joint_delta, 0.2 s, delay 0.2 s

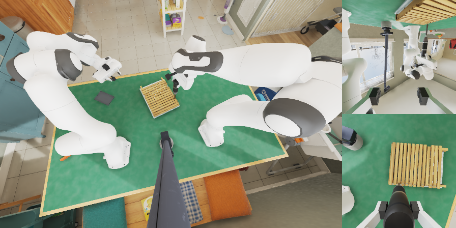R joints 15 -32 15 160 40 54 -107, 338 -138 265, -13 38 -92, 94 34 0, 36. L joints -5 36 -2 99 41 123 26, 508 266 231, -77 -64 -7, 64 -77 0, 60. Camera -105 -12 887, 35 -7 -93, -21 -98 0

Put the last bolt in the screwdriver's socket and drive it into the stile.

R500499499499499502500464 L500500500500500500500500
